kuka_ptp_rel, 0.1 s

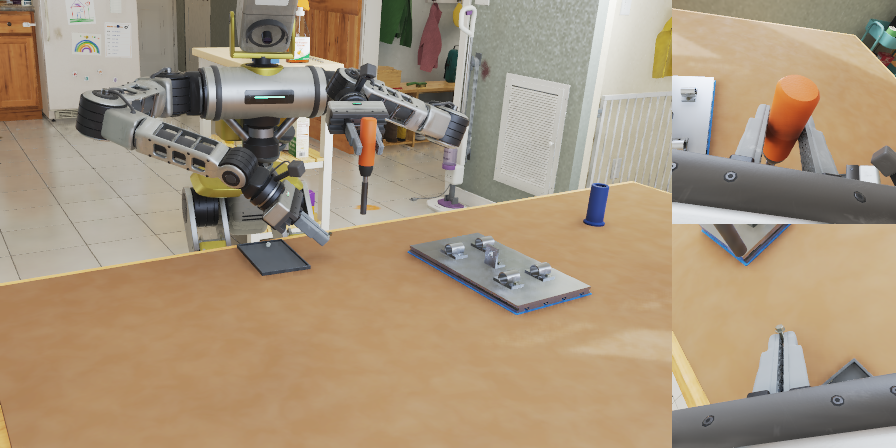R joints 92 36 -105 95 -65 29 -22, 513 -2 802, 22 74 -64, 92 -38 -12, 3. L joints 79 31 -66 120 25 -89 68, 538 73 982, 92 -10 -38, -11 -99 0, 30. Torso joints 249. Base. Camera 1709 -435 1285, -88 34 -34, 34 94 4

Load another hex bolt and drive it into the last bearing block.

R: PTP_REL {A1 -6.89, A2 -0.49, A3 6.49, A4 -1.32, A5 3.04, A6 -1.96, A7 -9.01}
R: GRIP(0.3)
L: GRIP(19.7)
